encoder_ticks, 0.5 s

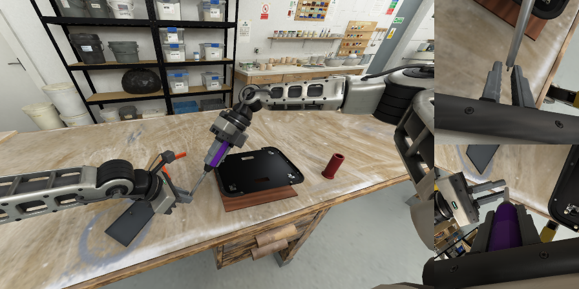R joints 108 49 -115 95 -39 64 14, 438 -132 195, -17 62 -77, 20 -74 -64, 29. L joints 86 31 -103 110 -104 39 8, 415 -39 100, 16 -60 -78, -97 -26 0, 15. Torso joints 357. Base. Head -20 35. Camera 123 -30 487, 77 -28 -57, -34 -94 0
3280,2610,745,3128,1599,2781,2204,29,3031,2404,876,3301,870,2487,2142,15,357,0,0,2048,1819,2447

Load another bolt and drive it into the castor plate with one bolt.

3371,2605,734,3138,1545,2850,2277,0,3046,2459,876,3328,930,2500,2051,15,357,0,0,2048,1820,2447
